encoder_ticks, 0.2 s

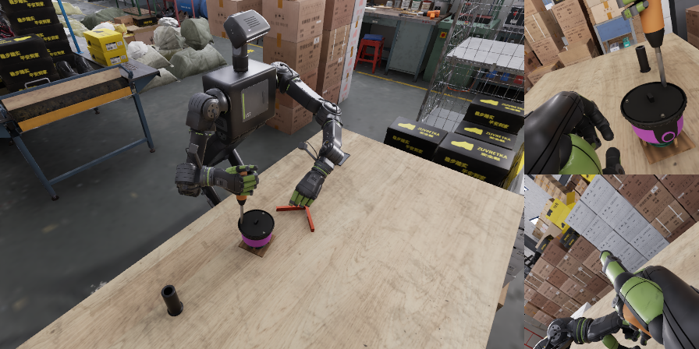R joints 4 26 43 122 94 -76 51, 403 -309 321, 25 97 -4, 97 -25 0, 0, tips 66 95 79, 22 48 81, 5 44 81, -11 42 80, -29 51 80. L joints 73 -2 -78 59 -72 48 155, 480 -216 151, -25 -34 -90, -28 92 -27, 2, tips 17 -35 106, 18 -59 108, 7 -43 74, -10 -40 66, -21 -39 59. Torso joints 383. Base. Camera 893 -815 884, -52 56 -64, 74 68 -1
2095,2341,2536,3430,3121,1181,2629,0,66,95,79,22,48,81,5,44,81,-11,42,80,-29,51,80,2880,2030,1163,2721,1224,2591,3806,2,17,-35,106,18,-59,108,7,-43,74,-10,-40,66,-21,-39,59,383,0,0,2048

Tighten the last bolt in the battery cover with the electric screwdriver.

2088,2335,2537,3426,3122,1180,2616,0,65,95,80,22,48,78,5,45,78,-11,42,77,-29,51,80,2880,2029,1164,2719,1224,2591,3805,2,18,-35,106,18,-60,108,7,-43,74,-10,-40,66,-21,-40,59,383,0,0,2048
